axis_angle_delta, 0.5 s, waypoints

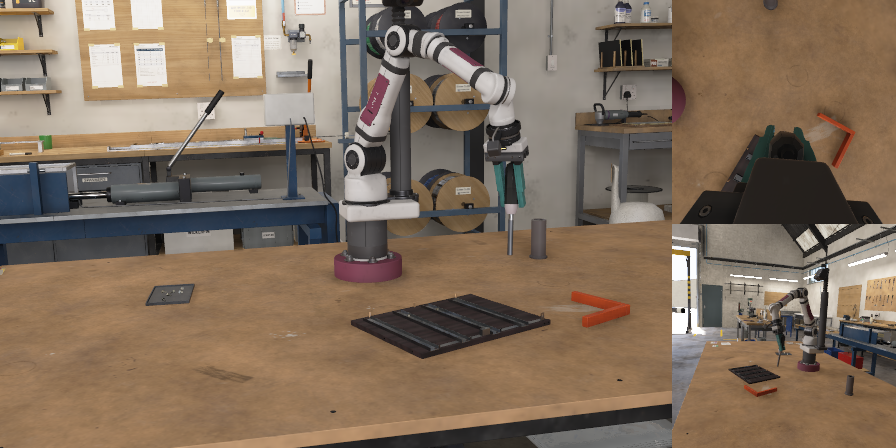R 293 253 213, -20 23 -95, 69 72 3, 27. Camera 1698 -378 447, -97 17 -18, 18 98 -3

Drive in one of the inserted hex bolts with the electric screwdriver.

position: 7.0 -15.5 -3.7; rotation: 0.16 0.12 -0.98 31.2; gripper: 0.0
